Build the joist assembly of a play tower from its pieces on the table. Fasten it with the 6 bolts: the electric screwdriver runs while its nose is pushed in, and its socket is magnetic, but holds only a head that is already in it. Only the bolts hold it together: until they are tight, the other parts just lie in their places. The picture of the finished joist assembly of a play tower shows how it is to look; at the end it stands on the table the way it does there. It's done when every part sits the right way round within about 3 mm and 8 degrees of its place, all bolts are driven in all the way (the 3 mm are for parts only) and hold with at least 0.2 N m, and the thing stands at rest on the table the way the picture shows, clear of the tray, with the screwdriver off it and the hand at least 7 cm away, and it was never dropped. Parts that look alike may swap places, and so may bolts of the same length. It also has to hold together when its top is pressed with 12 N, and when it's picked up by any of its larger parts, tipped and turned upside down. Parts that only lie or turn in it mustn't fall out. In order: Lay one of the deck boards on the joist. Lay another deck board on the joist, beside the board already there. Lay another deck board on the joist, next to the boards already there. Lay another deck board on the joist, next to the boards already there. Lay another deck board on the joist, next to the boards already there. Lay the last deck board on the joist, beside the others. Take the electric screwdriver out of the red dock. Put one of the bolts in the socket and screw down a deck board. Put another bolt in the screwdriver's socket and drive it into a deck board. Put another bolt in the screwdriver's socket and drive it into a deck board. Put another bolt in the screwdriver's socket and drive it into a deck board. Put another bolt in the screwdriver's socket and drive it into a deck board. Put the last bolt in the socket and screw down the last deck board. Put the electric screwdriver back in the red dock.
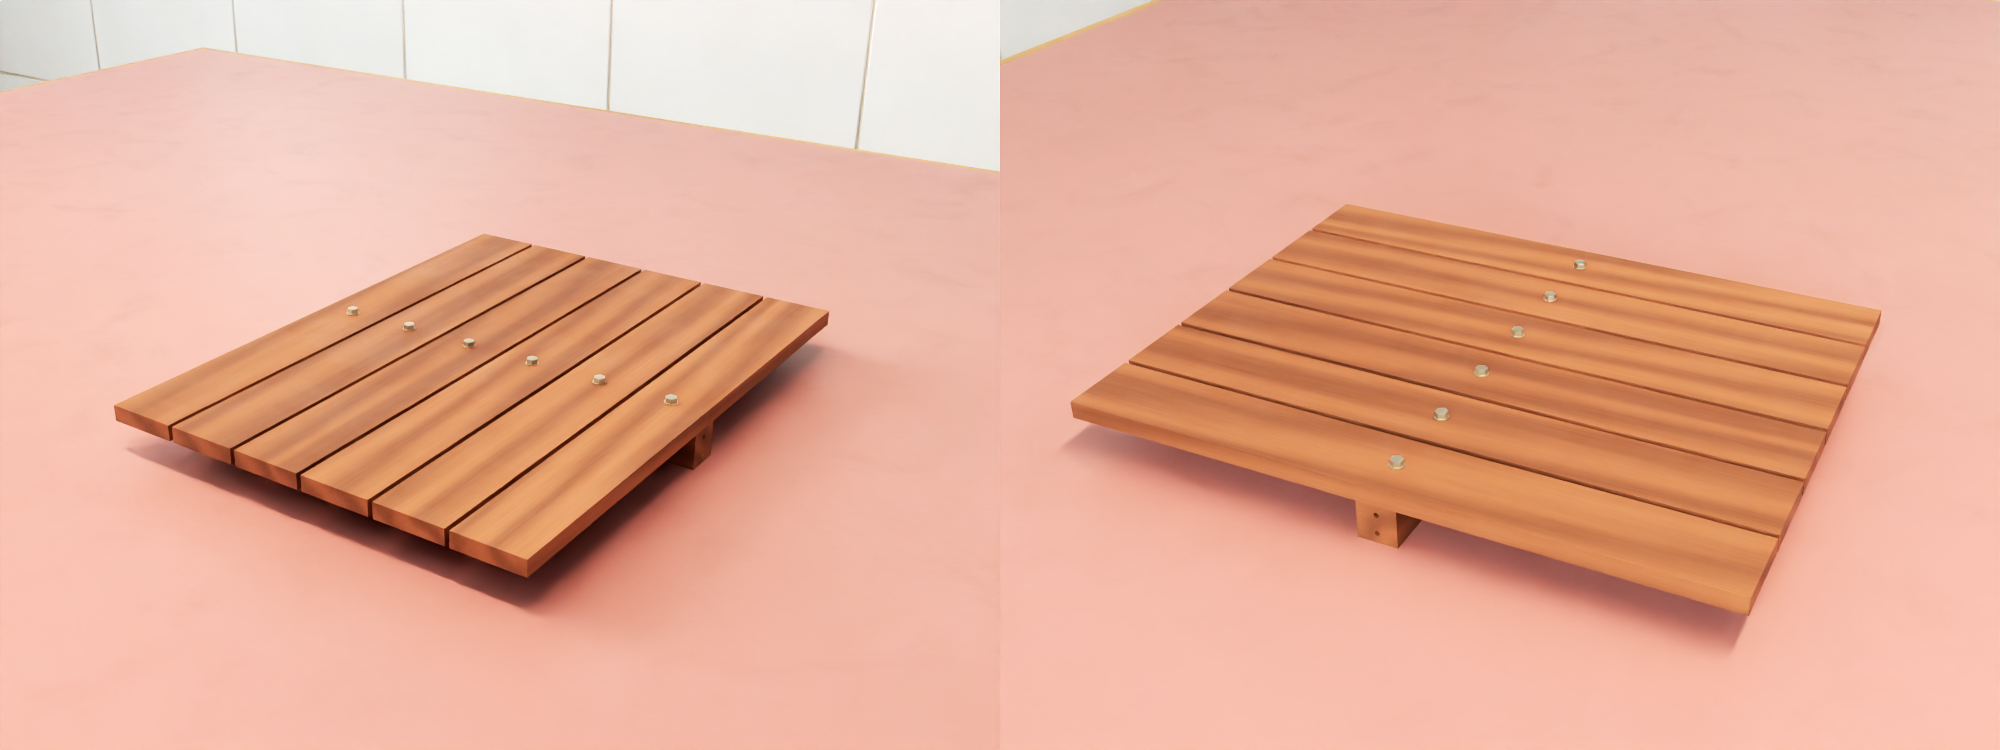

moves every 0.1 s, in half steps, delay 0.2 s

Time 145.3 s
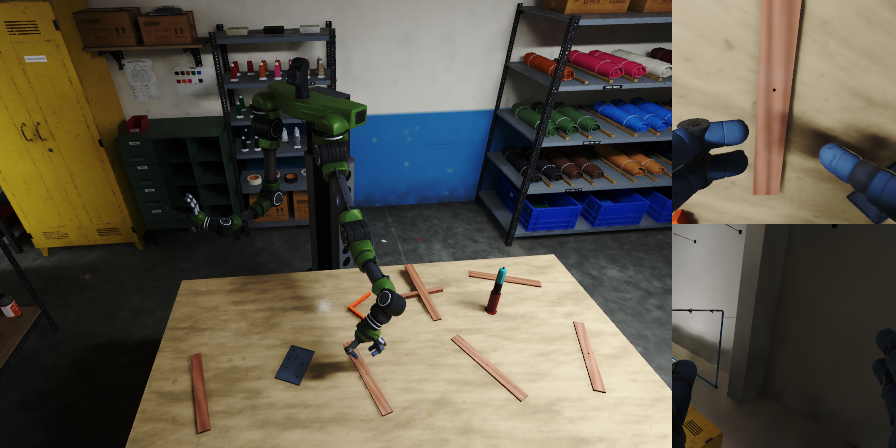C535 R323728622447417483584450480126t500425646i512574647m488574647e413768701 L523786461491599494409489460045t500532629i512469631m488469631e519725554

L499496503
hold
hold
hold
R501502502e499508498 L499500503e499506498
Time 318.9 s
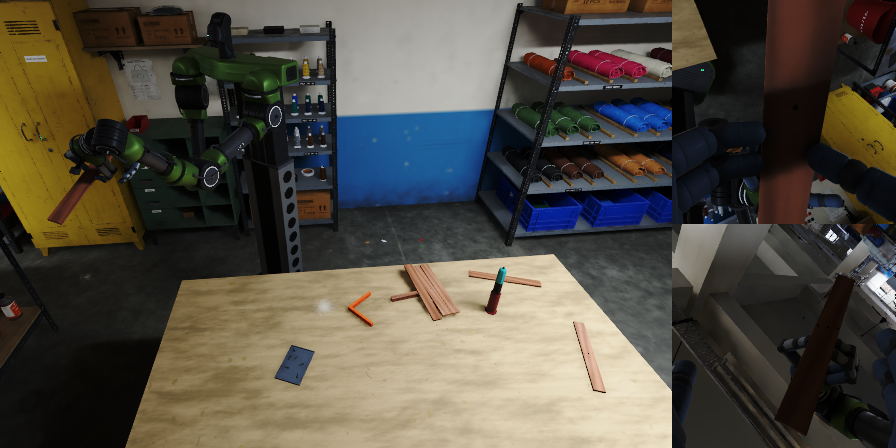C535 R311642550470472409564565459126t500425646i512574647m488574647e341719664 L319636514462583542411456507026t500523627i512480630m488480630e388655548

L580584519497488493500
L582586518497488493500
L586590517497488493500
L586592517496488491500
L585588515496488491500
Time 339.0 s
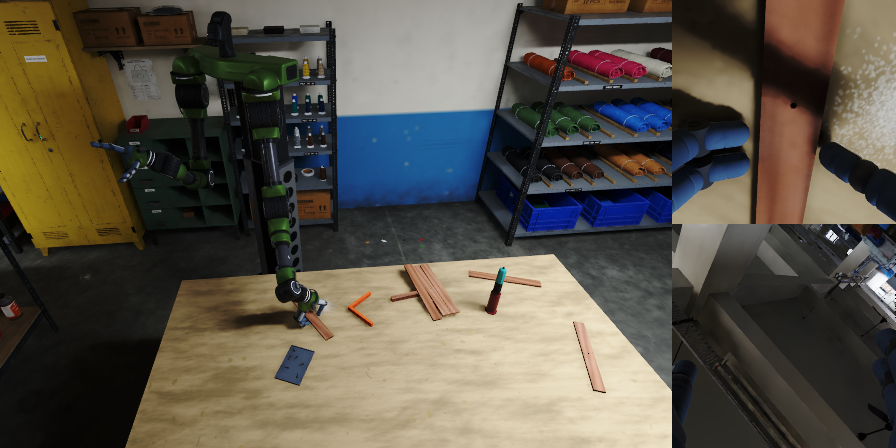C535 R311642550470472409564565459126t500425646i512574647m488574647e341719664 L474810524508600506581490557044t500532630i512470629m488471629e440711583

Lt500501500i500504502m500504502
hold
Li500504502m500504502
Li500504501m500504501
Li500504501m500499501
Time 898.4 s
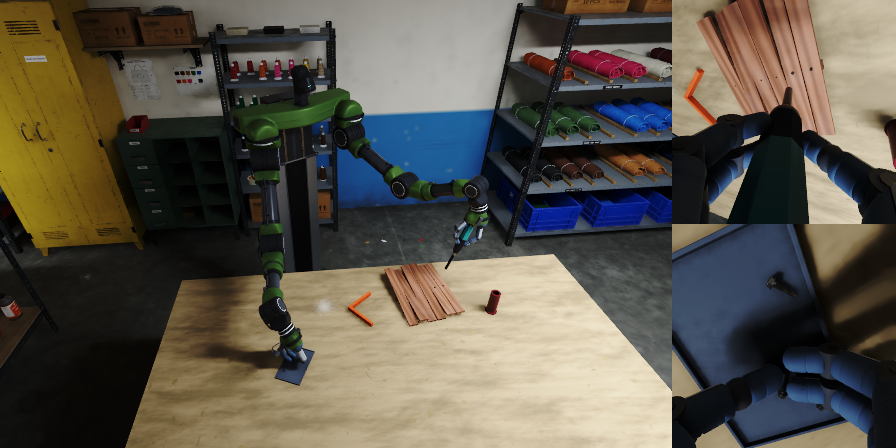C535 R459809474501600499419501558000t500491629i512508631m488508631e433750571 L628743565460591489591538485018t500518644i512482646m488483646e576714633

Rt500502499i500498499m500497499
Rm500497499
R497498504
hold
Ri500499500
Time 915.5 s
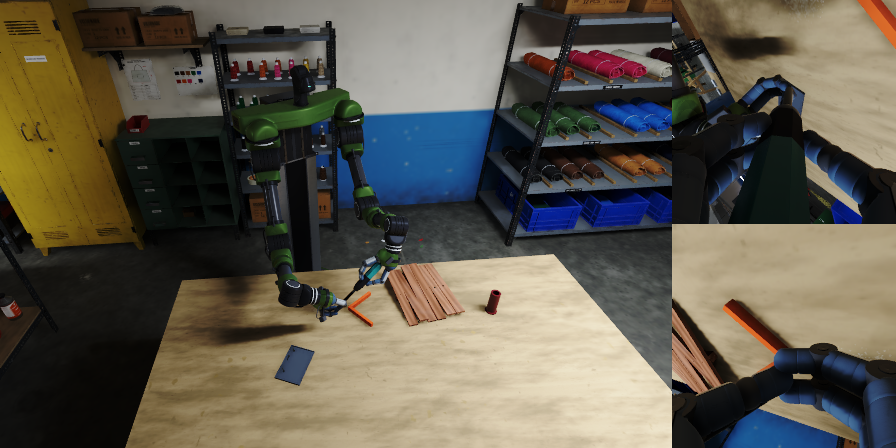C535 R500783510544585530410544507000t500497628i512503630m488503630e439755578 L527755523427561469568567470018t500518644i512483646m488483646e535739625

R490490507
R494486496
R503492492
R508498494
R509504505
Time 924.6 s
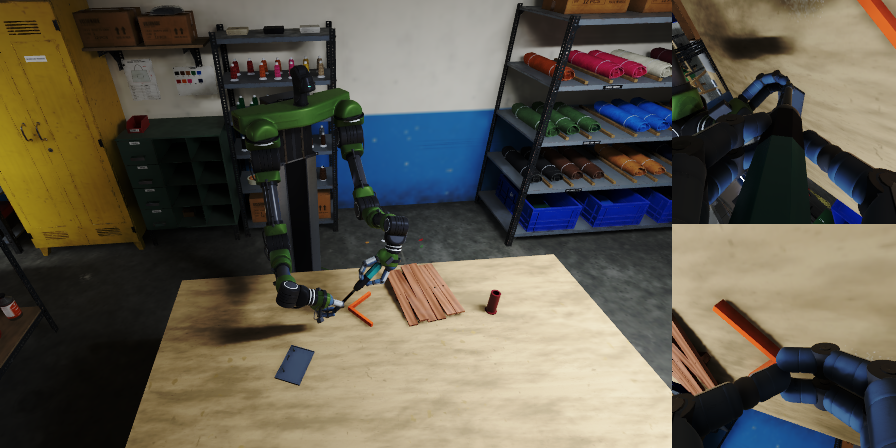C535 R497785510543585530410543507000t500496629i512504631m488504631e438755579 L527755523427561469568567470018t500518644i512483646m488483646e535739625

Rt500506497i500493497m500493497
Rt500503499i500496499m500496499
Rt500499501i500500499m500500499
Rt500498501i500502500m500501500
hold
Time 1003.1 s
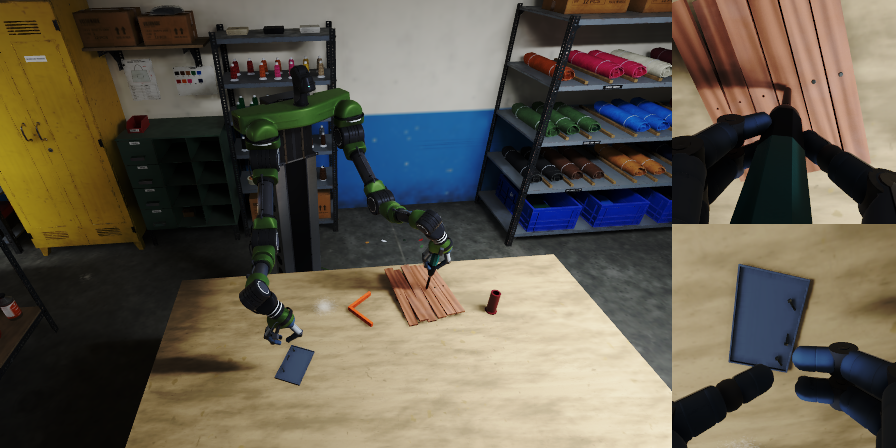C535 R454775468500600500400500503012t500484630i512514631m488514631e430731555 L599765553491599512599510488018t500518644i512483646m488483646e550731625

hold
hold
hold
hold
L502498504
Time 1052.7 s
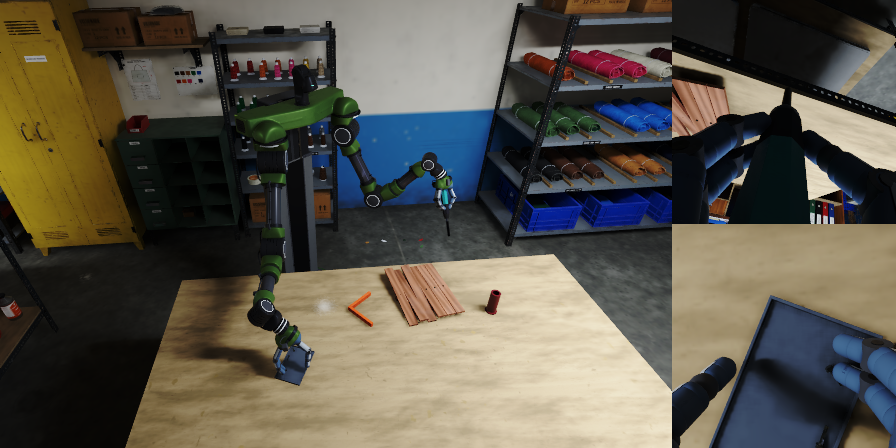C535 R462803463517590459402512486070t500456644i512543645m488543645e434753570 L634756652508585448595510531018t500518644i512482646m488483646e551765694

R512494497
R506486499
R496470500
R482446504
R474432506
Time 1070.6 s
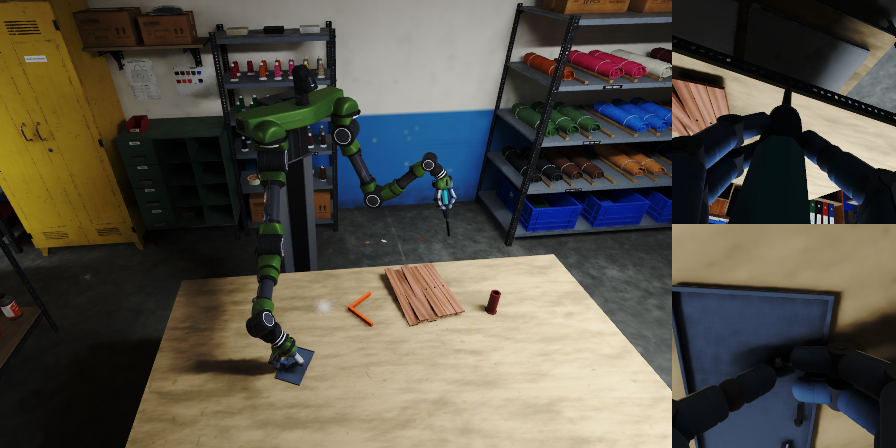C535 R454809466500600500402500518008t500487629i512512631m488512630e435739555 L634756652508585448595510531018t500518644i512482646m488483646e551765694

Rt500504500i500495500m500495500
Rt500500501i500499500m500499500
Rt500502499i500498499m500498499
R497498504t500502498i500498498
R499496503
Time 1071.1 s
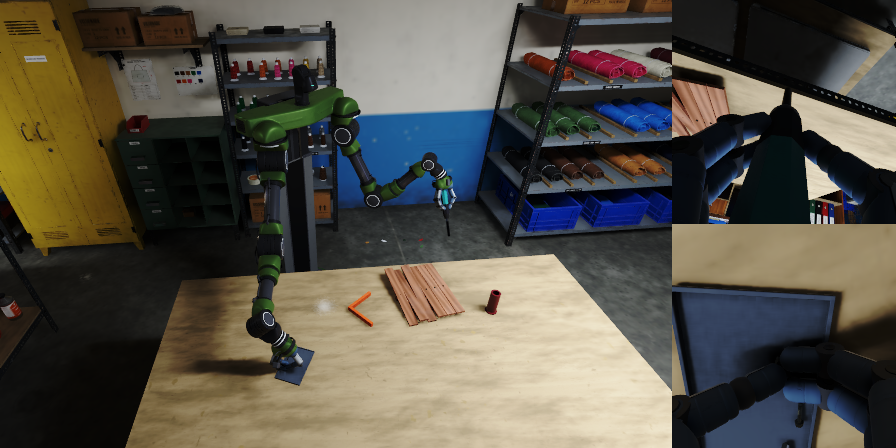C535 R454809466501600500402501518000t500493629i512507631m488506630e435739555 L634757652508585448595510531018t500518644i512482646m488483646e551765694

R501494502t500502499i500498499m500498499
R504492500
R508492498
R510494497
R510496497i500498500
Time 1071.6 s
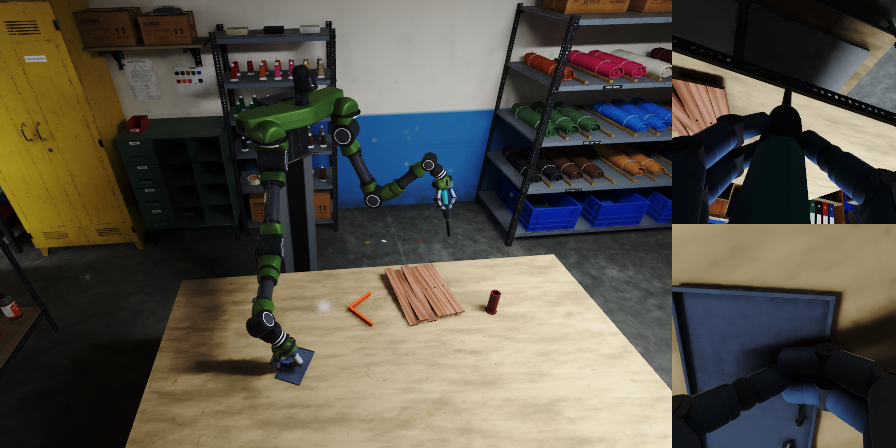C535 R454809466501600500402501518000t500494628i512505630m488505630e435739555 L634756652508585448595510531018t500518644i512482646m488483646e551765694

R508498498
R506500499t500502500
R503502501
Rt500500499i500501500m500501500
Rt500495501i500505500m500504501
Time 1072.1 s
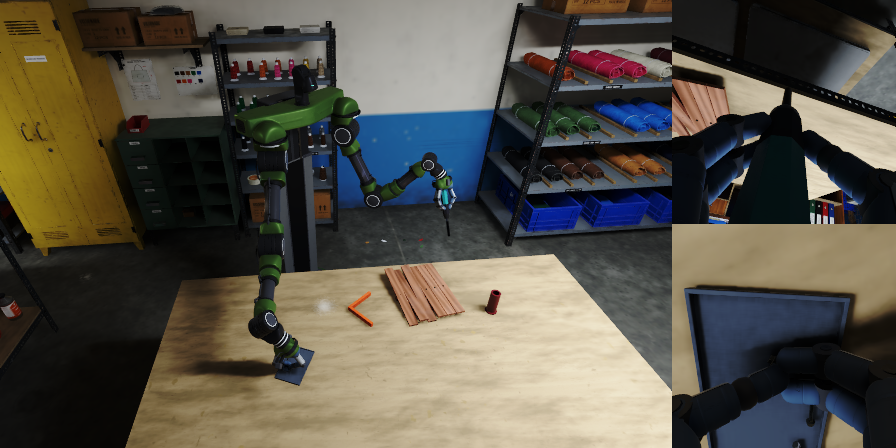C535 R456809465501600500402501518000t500495628i512504630m488505630e436737554 L634756652508585448595510531018t500518644i512482646m488483646e551765694

Rt500492501i500508500m500507501
Rt500492502m500507501
Rt500495501
hold
hold
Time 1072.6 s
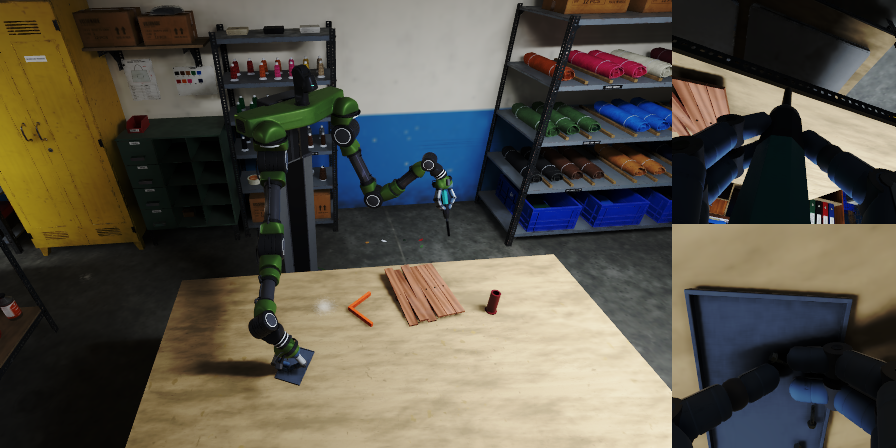C535 R456809465501600500402501518008t500487630i512512630m488512631e436737553 L634756652508585448595510531018t500518644i512482646m488483646e551765694

Rt500499500
hold
Rt500499500
R499490503
R500482504t500498500i500502500m500502500
R500464504
R501450506
R501434506
R501430506
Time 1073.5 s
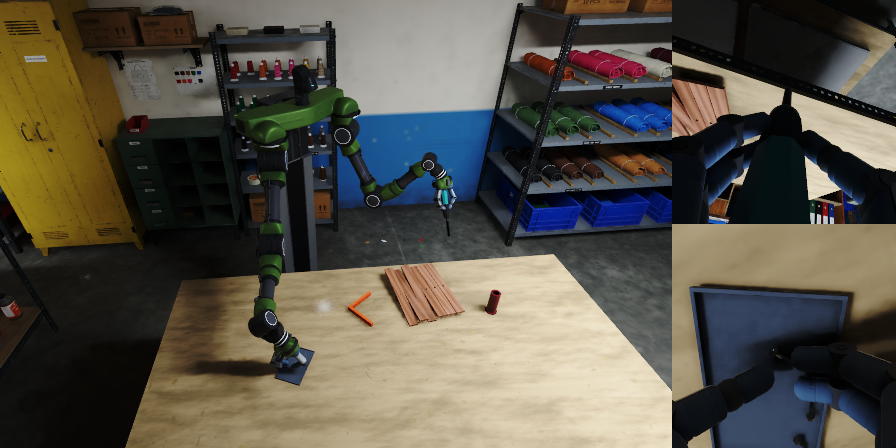C535 R456807465501600500402501518012t500485629i512514630m488514631e436738554 L634756652508585448595510531018t500518644i512482646m488483646e551765694

R500444504
hold
hold
hold
hold
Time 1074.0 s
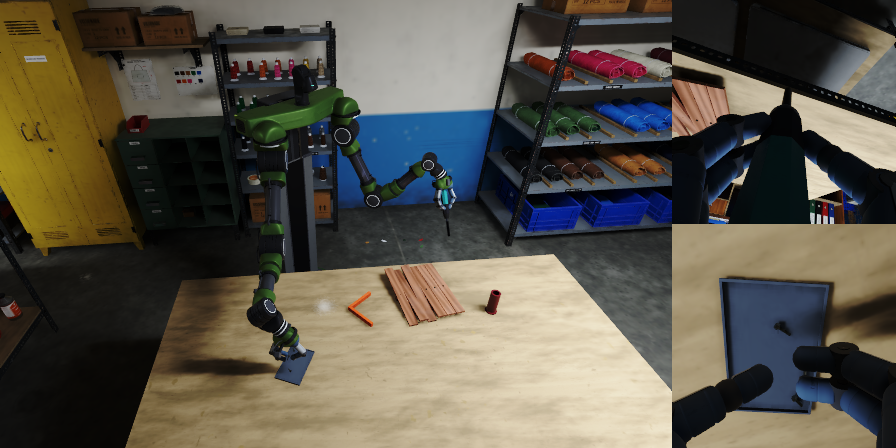C535 R457795466501600500402501518013t500484629i512514630m488515631e436740556 L634756652508585448595510531018t500518644i512482646m488483646e551765694

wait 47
Lm500520491
hold
hold
hold
hold
hold
hold
hold
hold
hold
hold
hold
hold
hold
hold
hold
hold
hold
hold
hold
hold
hold
hold
hold
hold
hold
hold
hold
hold
hold
hold
hold
hold
hold
hold
hold
hold
hold
hold
hold
hold
hold
hold
hold
hold
Rm500499500
R498512501t500501500i500499500
R496528502500502500500t500502500i500498500m500498500
R494550505t500502499m500498499
R492562506500504500500t500504498i500497499m500497498
R494560505t500501500i500499500m500499500
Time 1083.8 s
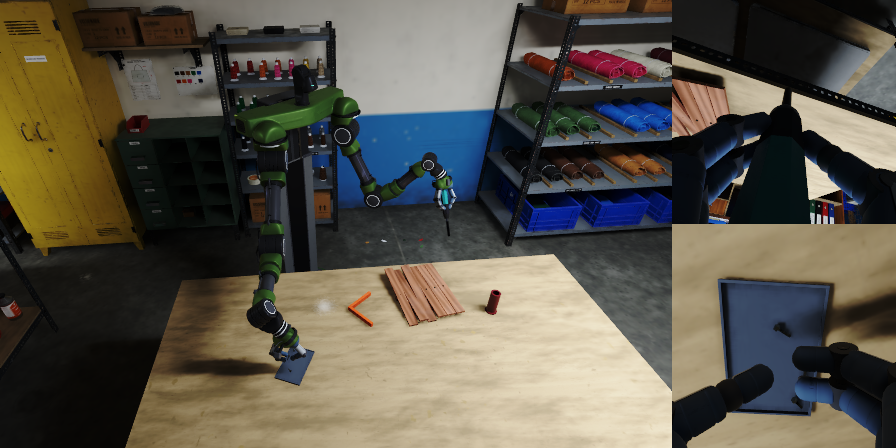C535 R456797466501600500402501518012t500485629i512514630m488514631e436740556 L634756652508585448595510531018t500518644i512482646m488483646e551765694

R497546504498502501500
R498530501i500501501m500501501
R499518503
R499508503
hold
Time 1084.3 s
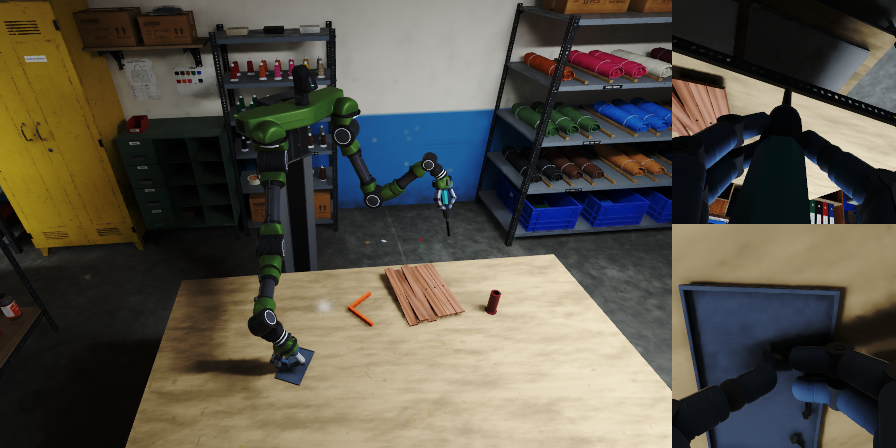C535 R455808466500600500402500520008t500487629i512512630m488512631e435740555 L634756652508585448595510531018t500518644i512482646m488483646e551765694

R499502503t500499501
hold
R499502503t500504501i500495500m500495500
hold
Rt500504501i500495500m500495500
Rt500504501i500494500m500495500
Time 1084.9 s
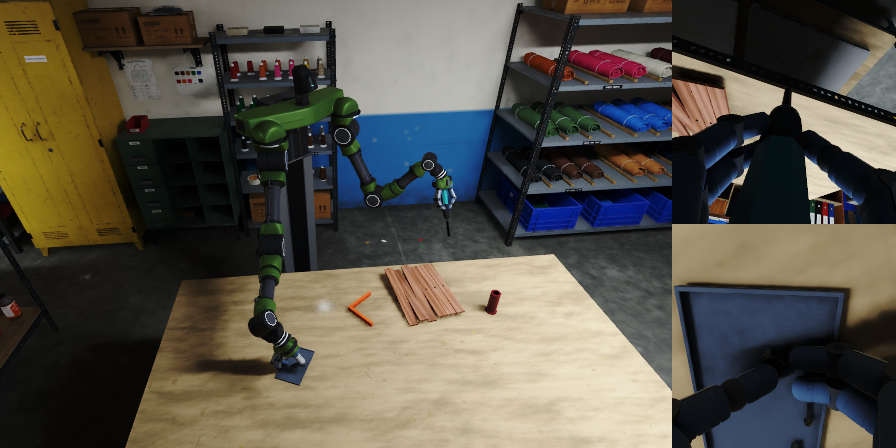C535 R456809466500600499402500520005t500489629i512511631m488511631e436739555 L634757652508585448595510531018t500518644i512482646m488483646e551765694

Rt500500501i500499499m500499499
Rt500502499i500497499m500498499
Rt500503498i500497498m500497498
Rm500497499
hold
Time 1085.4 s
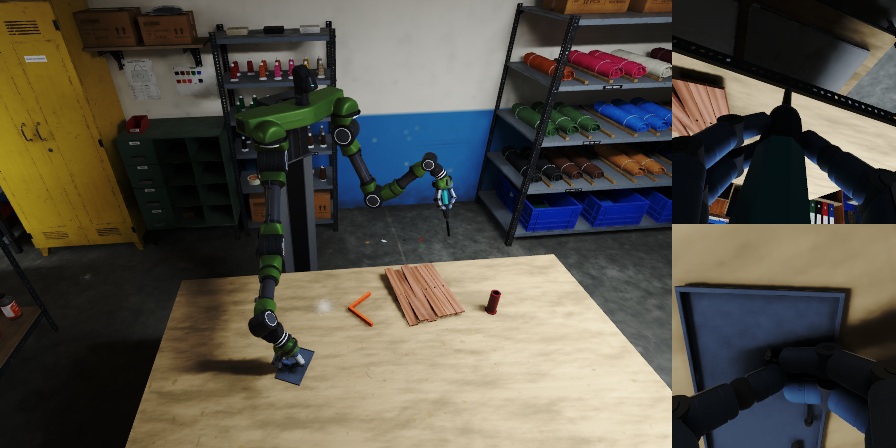C535 R456809466500600500402500520000t500493628i512505630m488506630e436739555 L634757652508585448595510531018t500518644i512482646m488483646e551765694

hold
hold
hold
hold
hold
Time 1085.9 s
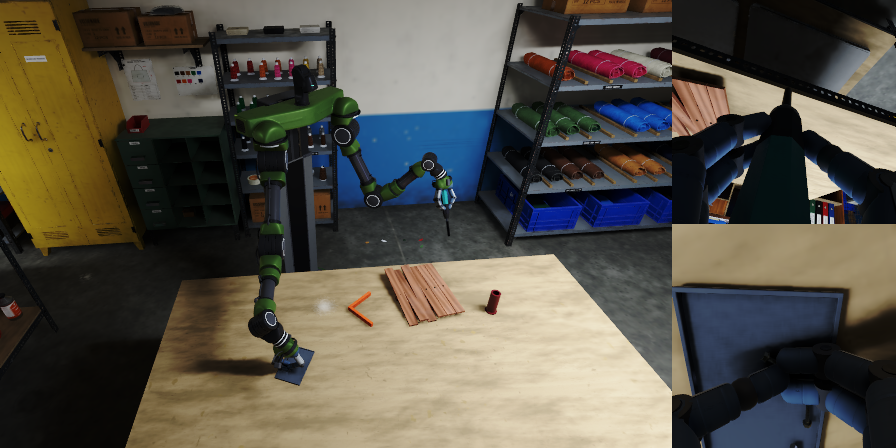C535 R455809466500600500402500520000t500495628i512504630m488505629e435739555 L634756652508585448595510531018t500518644i512482646m488483646e551765694

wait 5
R499496503t500504498i500497498m500497499
R499492503t500506497i500495498m500495498
R500480504
R500468504
R500448504
R501434502
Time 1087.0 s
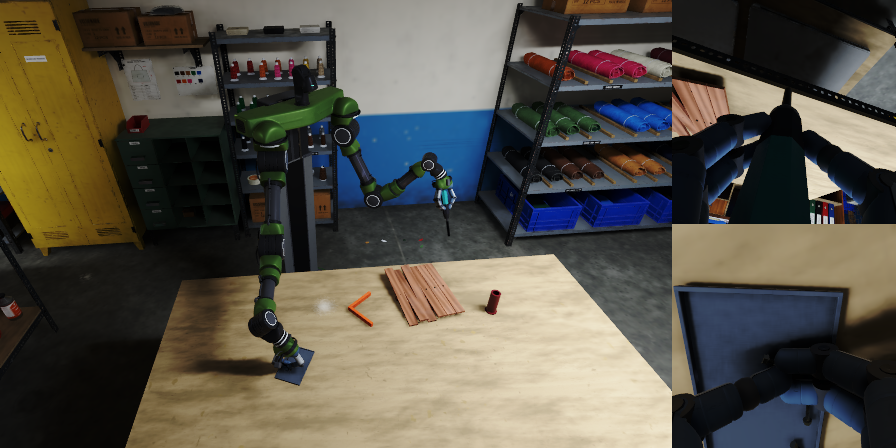C535 R455808466500600500402500520000t500496627i512503630m488503629e436740556 L634756652508585448595510531018t500518644i512482646m488483646e551765694

R501432502
R498442501
R498462501
hold
hold
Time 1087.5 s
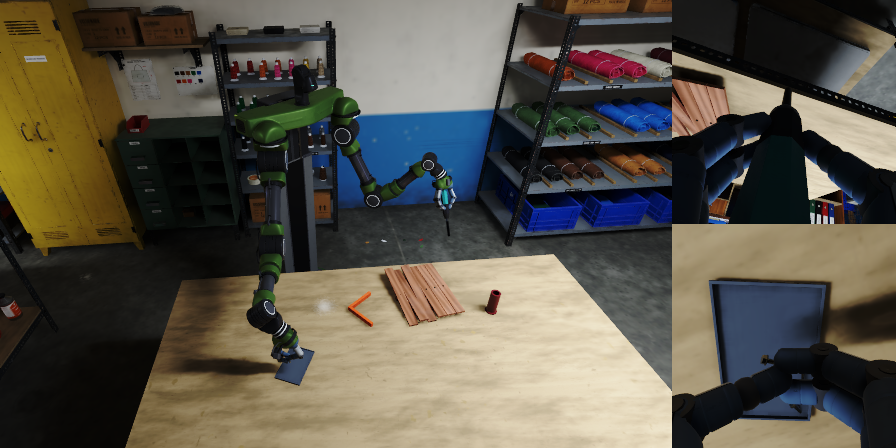C535 R456796466500600499402500520000t500496627i512503630m488503629e436741557 L634756652508585448595510531018t500518644i512482646m488483646e551765694

hold
hold
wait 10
R498494501499500498500t500507496i500494497m500494497 L497496495500502500500
R496482495494498496500t500511493i500491495m500491495 L494494478500504500500
R495466489487498491500t500510493i500492495m500492495 L487492455500508500500
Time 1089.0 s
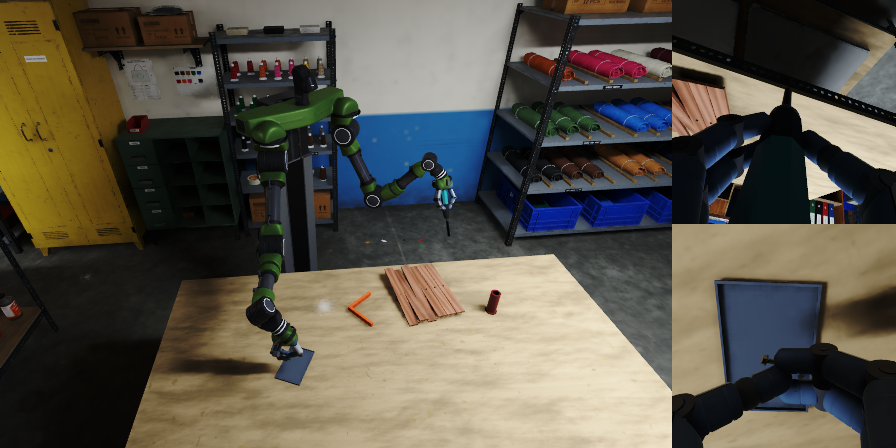C535 R456794466500600500402500520000t500496627i512503630m488503629e435741556 L634756651508585448595510531018t500518644i512482646m488483646e551765694

R499446485479496484500t500507496i500494497m500495498 L482488429500514500500
R507436488472496478500t500505497i500495497m500496498 L477486409500518500500
R521434499467496473500i500496497 L471484398500520500500
R536438514466496474500t500504498i500497498m500497498 L467484394500520500500
R549448528466494474500 L461484395500520500500
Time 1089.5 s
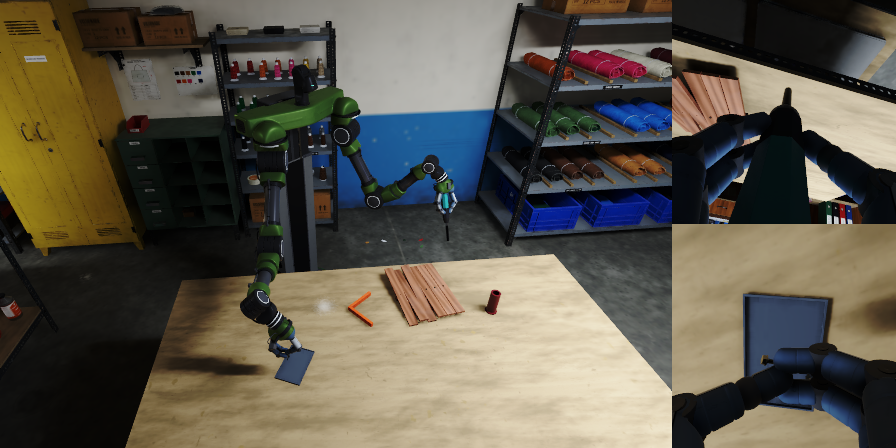C535 R456785463510599487402512517000t500497628i512502630m488502630e434743559 L630755638504585448597510522018t500518644i512482646m488483646e552764690

R560454538466494474500 L458484394500520500500
R568462545467494473500 L456484395500520500500
R572466550468496475500 L456482395500520500500
R577474554471496476500m500497498 L454480394501520502500
R580480557472496478500 L452478394501520502500
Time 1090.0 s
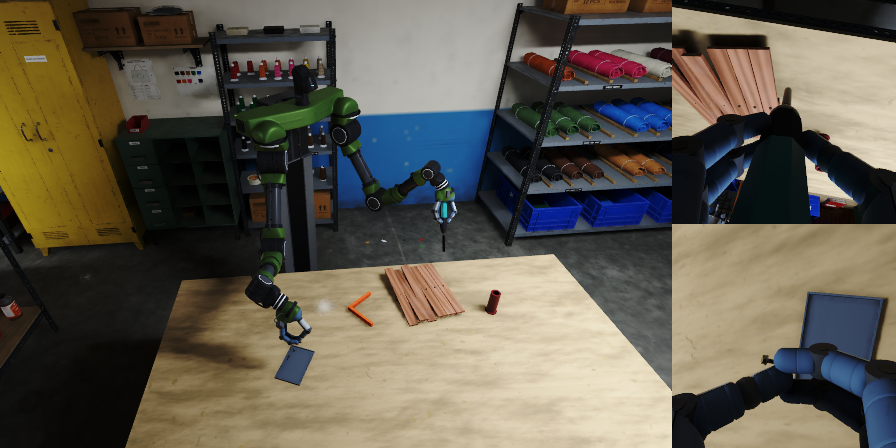C535 R470774470530587461407536507000t500497628i512503630m488503630e435757575 L621752612495586449599510506018t500518644i512482646m488483646e553760677

R579484560474496479500 L450478395501520502500
R579488562475496481500 L450478400501520502500
R577492563478496482500 L447478403501518502500
R578496567478496482500 L445478404501518502500
R578496567479496484500 L442478406501518502500
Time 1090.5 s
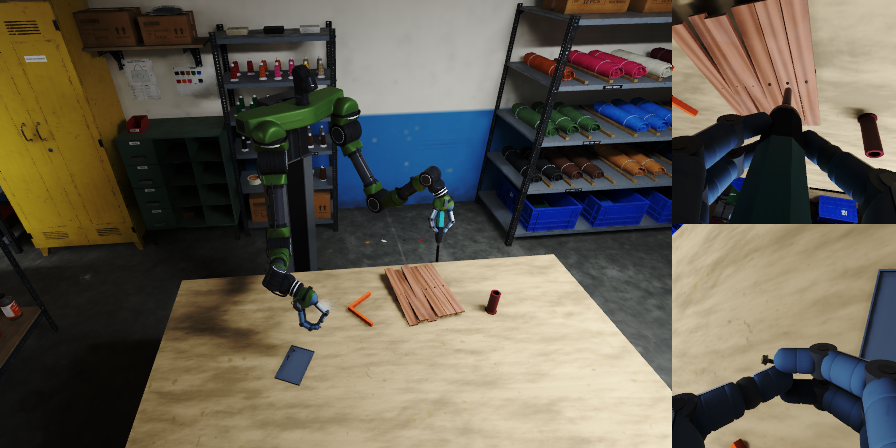C535 R486771480542574448412548497000t500497628i512503630m488503630e437765588 L611748592487586451599511493018t500518644i512483646m488483646e553755667

R579498569480498485500 L438478408503518501500
R581498568480498485500 L435476409504516503500m500520492
R581500568481498484500 L433474410504516503500
R580500566481496484500 L429474412504516503500
R579502569482496486500 L428476415504516503500
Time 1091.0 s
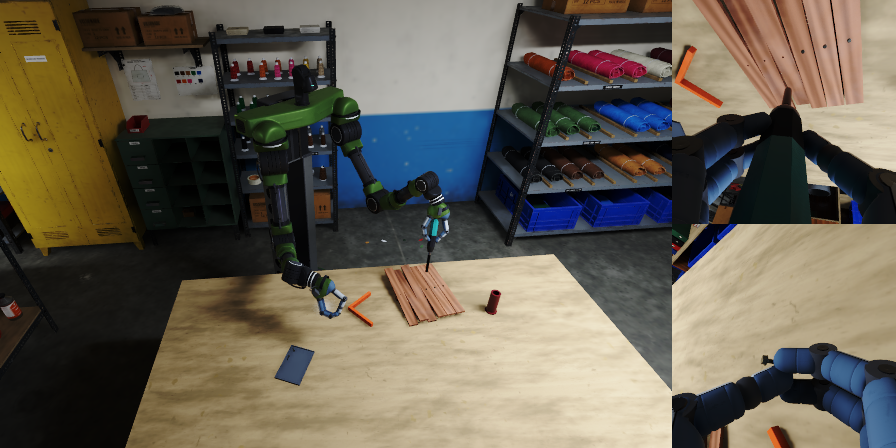C535 R503770494551560438418556488000t500497628i512503630m488503630e439771605 L598744571479587456597513480018t500518644i512483646m488483646e552748655

R582504569482496486500t500503498 L427476417505516502500
R582506569483498488500 L428474419506514504500
R580510570486498489500 L427474422508514503500
R580512570486498489500 L423474422509514505500
R580514570486498489500 L418474422512516506500
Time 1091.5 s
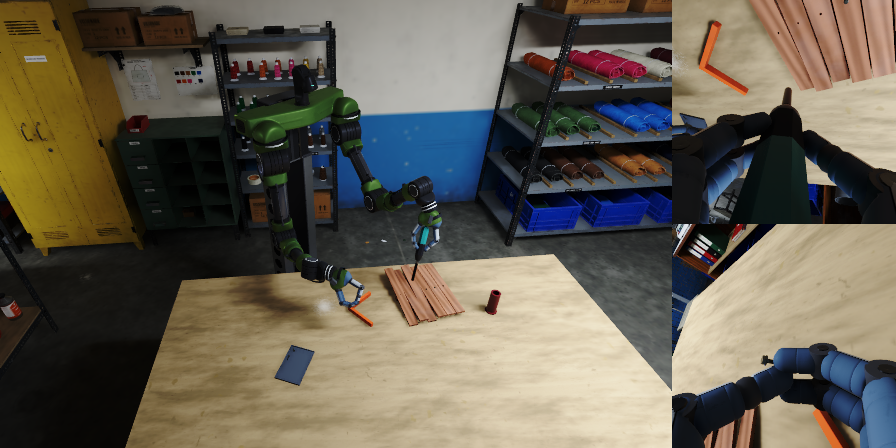C535 R523771509558546432425562478000t500497628i512502630m488503630e438773619 L581739550472589463594517469018t500518644i512483646m488483646e547737639

R577514569487498491500 L416472421516516506500
R571512566489498490500 L415470423524514508500
R561512557491498491500 L422472433528512509500
R546508545493498495500 L438476450527510509500
R531504532494498496500 L459482471519506507500
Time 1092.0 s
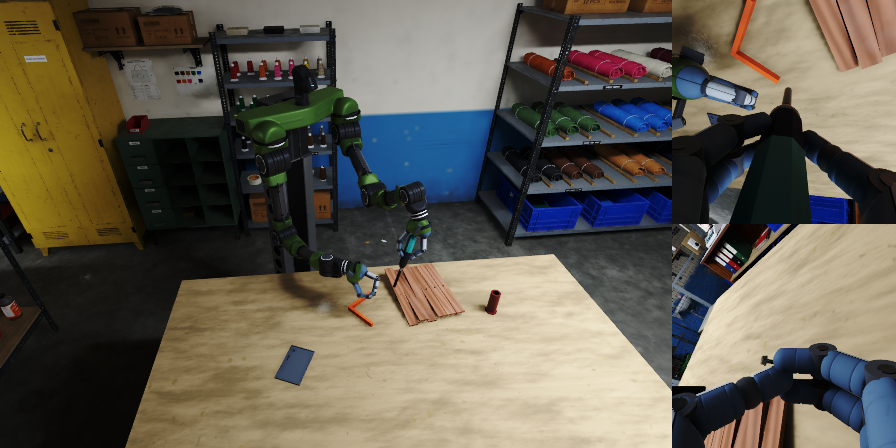C535 R538774522561536429429565472000t500497628i512502630m488503630e437774623 L565735535465591478589525462018t500518644i512483646m488483646e542723628

R518500518 L479488488511504504500
hold
L499496503500500500500
hold
hold
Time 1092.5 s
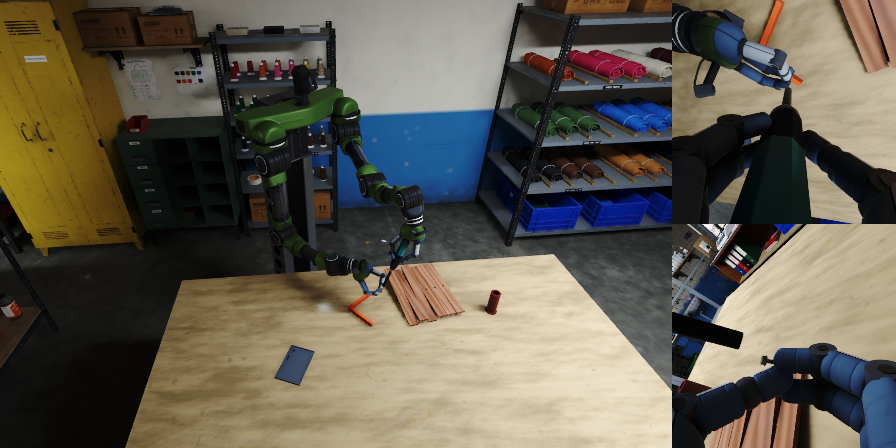C535 R544775527562532429431565469000t500497628i512502630m488503630e437774624 L558733529461591490586533462018t500518644i512483646m488483646e539706619

R499498503 L500496504
hold
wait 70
L500496504497504499500
L500496504495514498500
L500496504489528496500i500521491
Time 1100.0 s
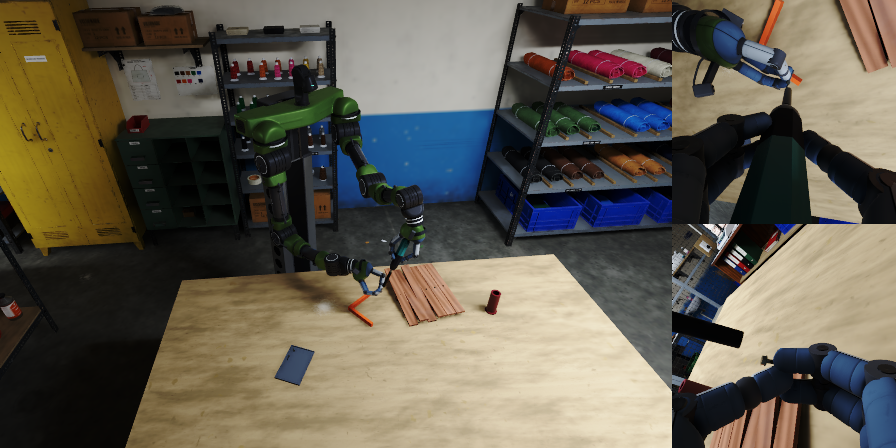C535 R544775527562532429431565469000t500497628i512502630m488503630e437774624 L558733529461591490586533461018t500518644i512483646m488483646e539706620

L500494504487542495500
L500494504484546494500
L500496504485540496500
L499496503488528497500
L499496503493516499500
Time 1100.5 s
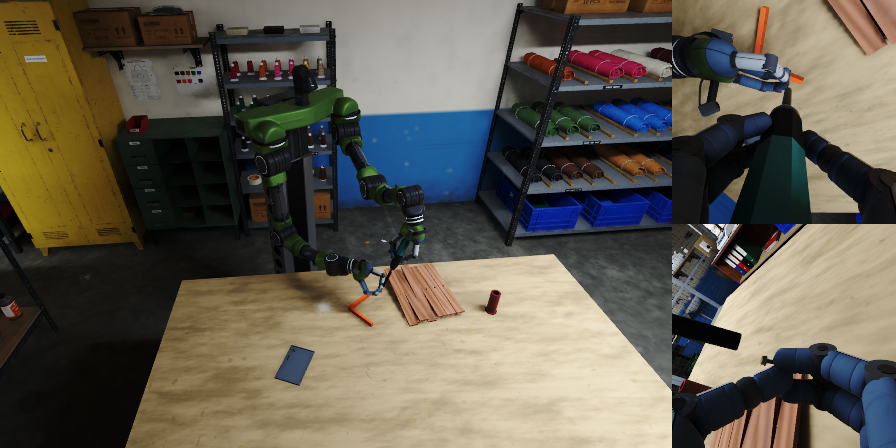C535 R544775527562532429431565469000t500497628i512502630m488503630e437774624 L558733529461592492575526440018t500518644i512483646m488483646e540709621

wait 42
Lt500477490
hold
hold
hold
hold
hold
hold
hold
hold
R500494500
R500490496
R501484493
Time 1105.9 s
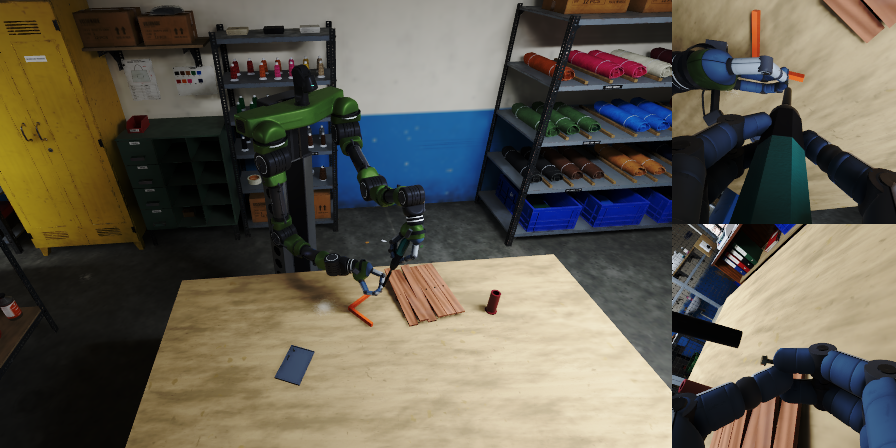C535 R544775527562532429431565469000t500497628i512502630m488503630e437774624 L558733529461592492569523432018t500518644i512483646m488483646e541711622

R501482493
R503482496
R502482499
R501486502
R502488504
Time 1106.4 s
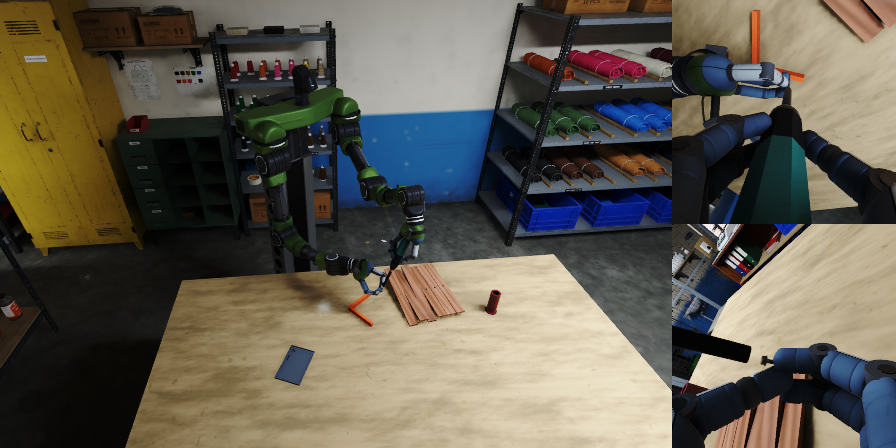C535 R544773525562532429431565469000t500497628i512502630m488503630e438774623 L558733529461592492569523432018t500518644i512483646m488483646e541711622

R505494506
R509498509
R502498508
R492494506 Lm500520491
R488492497 L500496504
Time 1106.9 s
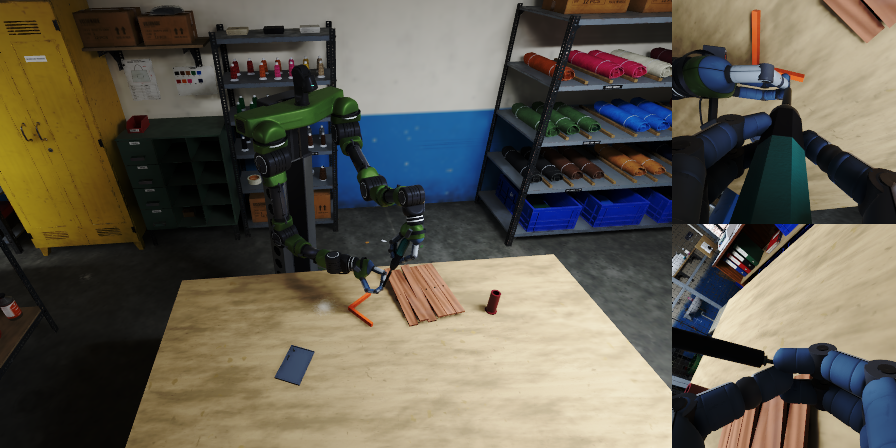C535 R545771526562532429431565469000t500497628i512502630m488503630e439774623 L558733529461592492569523432018t500518644i512483646m488483646e541711622

R493492490
R505496491
R513500498
R509502509
R501500515
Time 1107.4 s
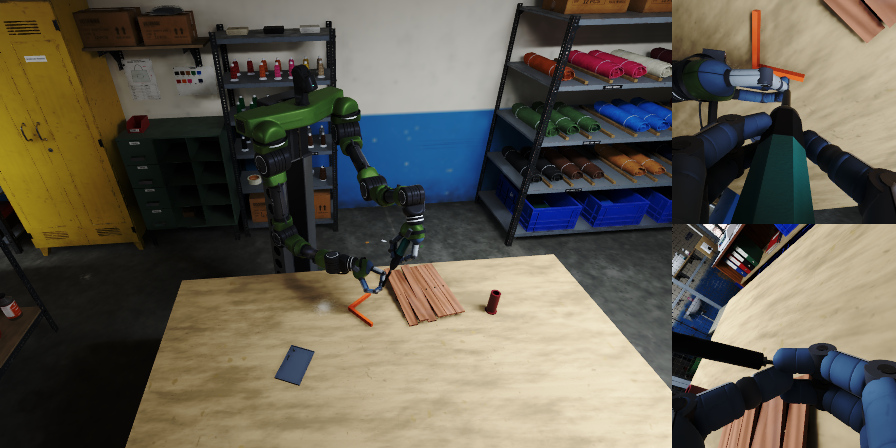C535 R544770524562532429431565469000t500497628i512502630m488503630e439774622 L558732529461592492569523431018t500518644i512483646m488483646e541711622

R490498511
R487494502
R495494494497506499500
R505498493495512498500
R511500499492518497500 Lm500519492
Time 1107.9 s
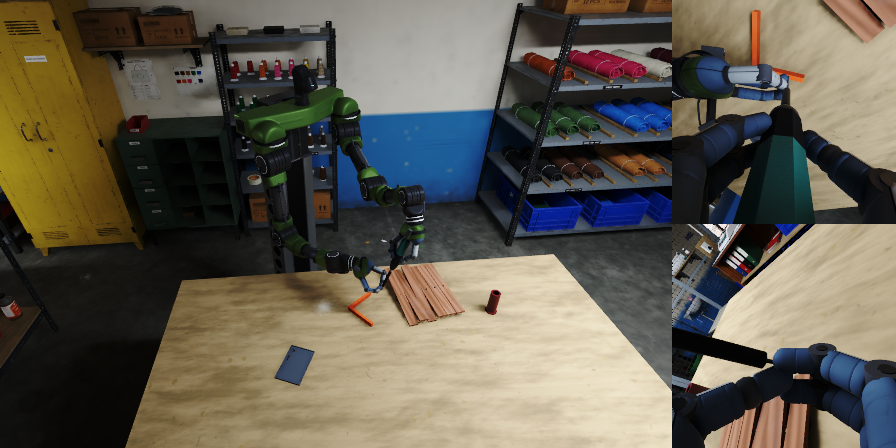C535 R544770526562532429431565469000t500497628i512502630m488503630e438774623 L558733529461592492569523432018t500518644i512483646m488483646e541711622

R511502508492520497500t500504498
R503500512495516498500
R494498512
R490494503503494501500t500503498
R492494497505482502500i500498499m500497499
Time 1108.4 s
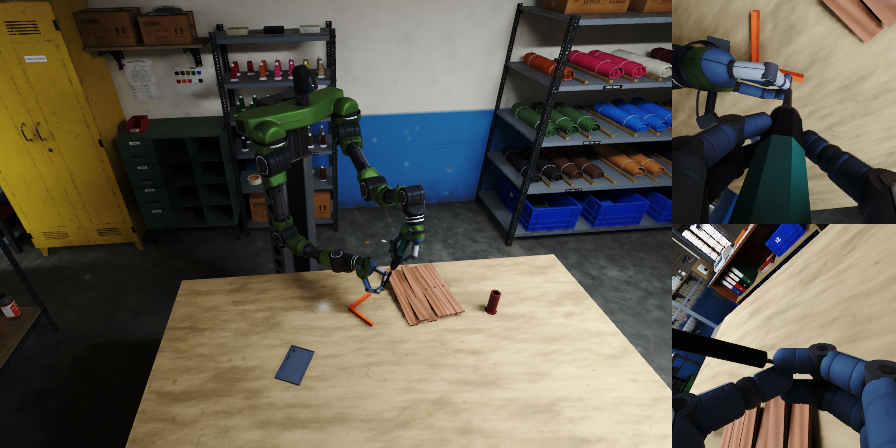C535 R545771525555528421429565474000t500497628i512502630m488503630e439774623 L558733529461592492569523432018t500518644i512483646m488483646e541711622

R499496494511470504500
R503500496512466506500
R504500503511468504500t500502499i500499499
R500498509508476503500m500497498
R495496509505486502500
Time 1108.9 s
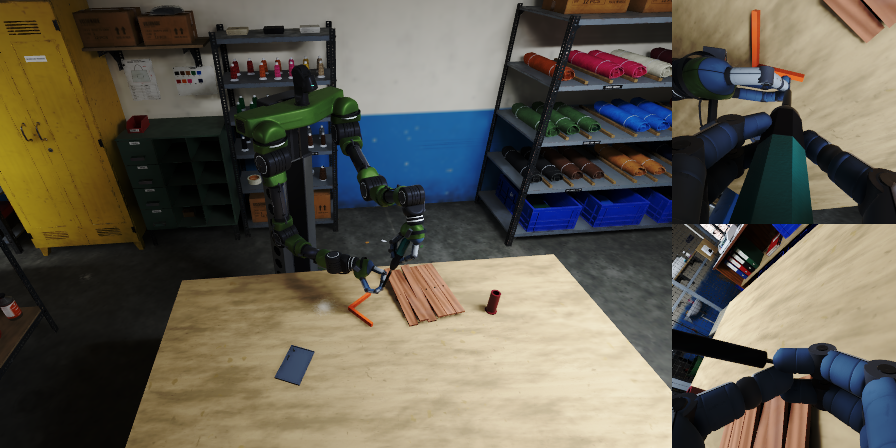C535 R544770525564533430432566468000t500497628i512502630m488503630e439774622 L558733529461592492569523432018t500518644i512483646m488483646e541711622

R493496503503496501500
R496496500497508499500
R500498500495518498500
R503498501492520497500i500498499
R504498505493516499500
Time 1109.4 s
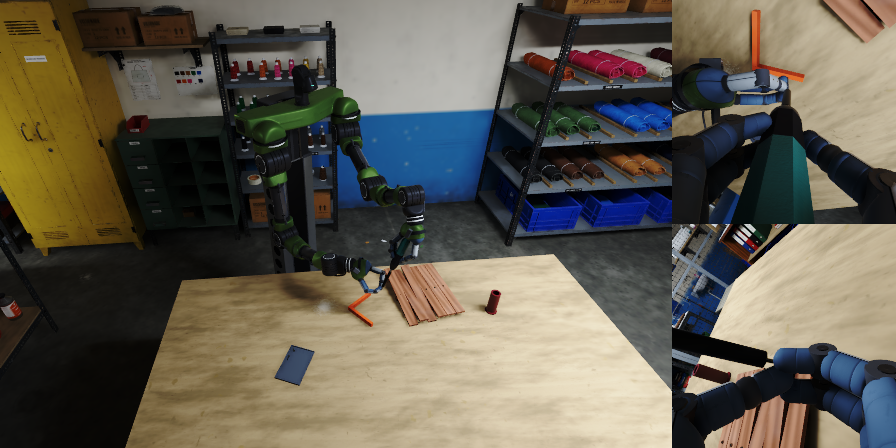C535 R544770525569535437434566465000t500497628i512502630m488503630e439774621 L558733529461592492569523432018t500518644i512483646m488483646e541711622

R503498505495510498500
hold
Ri500499499m500498499
hold
hold
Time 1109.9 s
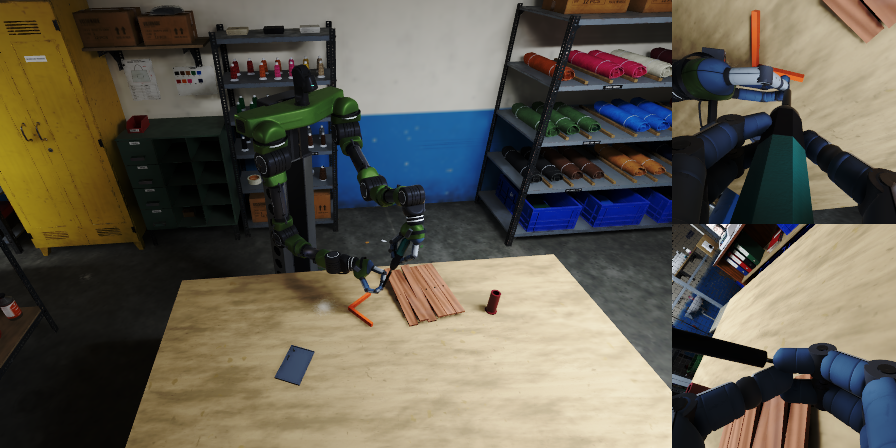C535 R544770525563532429431565469000t500497628i512502630m488503630e439774623 L558733529461592492569523432018t500518644i512483646m488483646e541711622

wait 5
Rt500501499
Ri500500499m500498499
R499500503t500501500m500499499
R499502503
R499504503
R498506501i500499500
R496508502t500499500
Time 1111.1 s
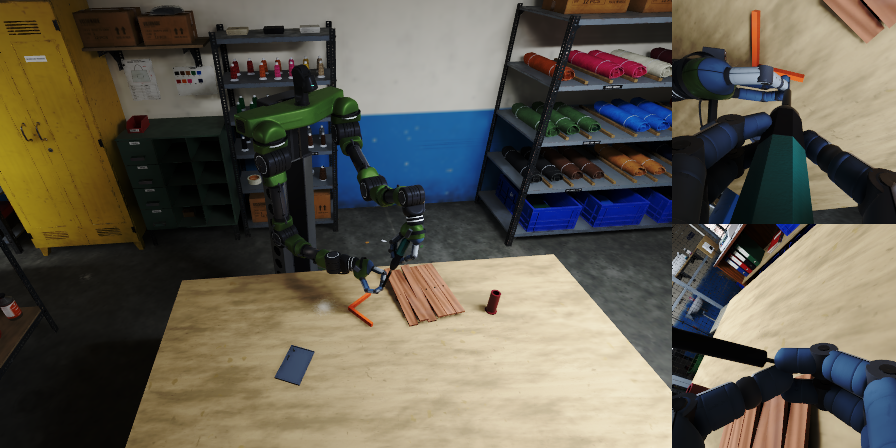C535 R544771525563532429431566469000t500497628i512503630m488504630e439774623 L558733529461592492569523432018t500518644i512483646m488483646e541711622

R494512501i500499500
R495514503t500502498i500497498m500496498
R495516504t500501500i500500499m500499500
R495518509
R494518512
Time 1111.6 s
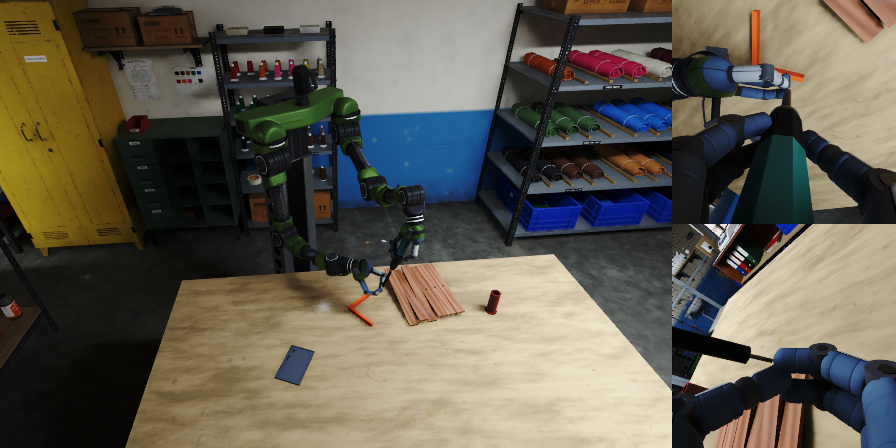C535 R544773525563532429431566469000t500496628i512502630m488503630e438774623 L558733529461592492569523432018t500518644i512483646m488483646e541711622

R496516511i500501500
Rt500500499
Rt500500499
R499498503t500501500
Rt500501500i500499500m500498499
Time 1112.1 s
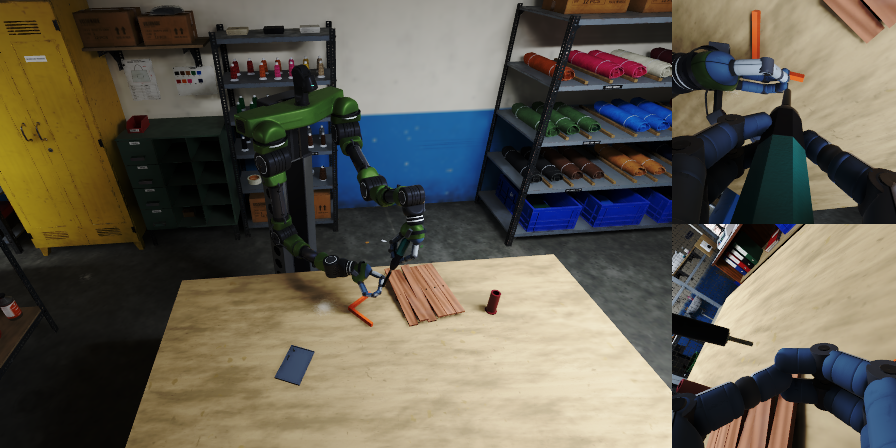C535 R543777526563532429431566469000t500496629i512503630m488504631e437774624 L558733529461592492569523432018t500518644i512483646m488483646e541711622

hold
Rm500499499
Ri500500501
Rt500499500
Rt500500499
Rt500501500
Rt500501500
Ri500500499
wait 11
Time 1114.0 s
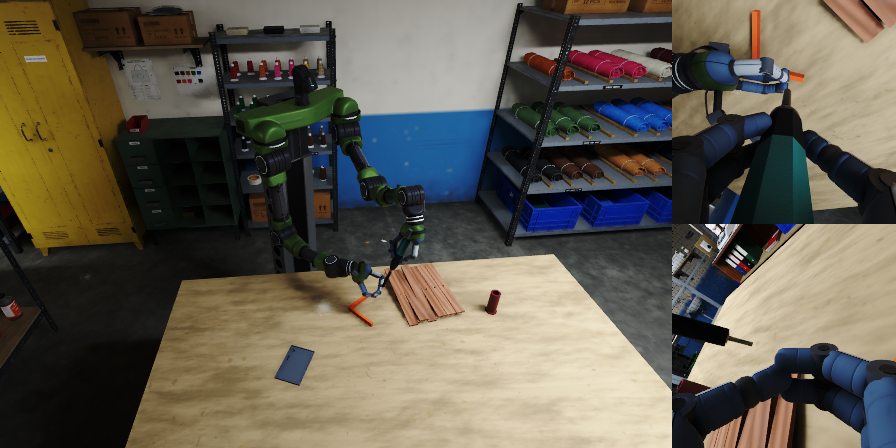C535 R543777526563532429431566469000t500496629i512503630m488504630e437774624 L558733529461592492569523432018t500518644i512483646m488483646e541711622

hold
hold
Lt500476489
hold
hold
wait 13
